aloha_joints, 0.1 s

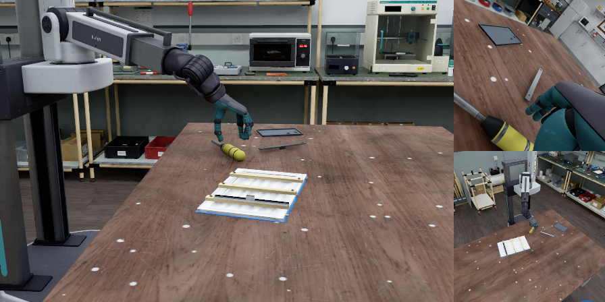R joints 34 78 112 37 -65 -76, 617 -257 823, 0 0 -100, 87 50 0, 56, tips 15 12 122, 21 83 123, 4 83 123, -13 84 119, -27 85 106. Torso joints 645. Base. Camera 723 -1701 1165, -8 96 -26, 100 8 0
[0.597, 1.365, 0.112, 0.637, -1.142, -1.328, 0.60, 0.015, 0.012, 0.122, 0.021, 0.083, 0.123, 0.004, 0.083, 0.123, -0.013, 0.084, 0.119, -0.027, 0.085, 0.106, 0.645, 0.000, 0.000, 0.000]

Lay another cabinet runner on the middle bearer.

[0.597, 1.370, 0.111, 0.636, -1.144, -1.317, 0.61, 0.015, 0.012, 0.122, 0.021, 0.083, 0.124, 0.004, 0.084, 0.123, -0.012, 0.084, 0.119, -0.027, 0.085, 0.105, 0.645, 0.000, 0.000, 0.000]
